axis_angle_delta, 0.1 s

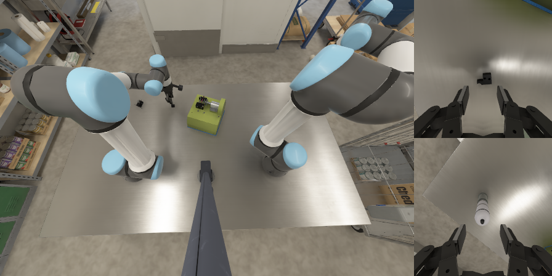R 504 -642 280, 1 0 -100, -71 71 -1, 57. L 517 222 78, 0 0 -100, -100 2 0, 47. Camera -102 -2 840, 39 -1 -92, -3 -100 0

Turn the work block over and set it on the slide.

right position: 0.0 0.0 0.0
left position: -0.2 -0.1 -1.6; rotation: 0.01 0.02 1.00 4.5; gripper: 4.7
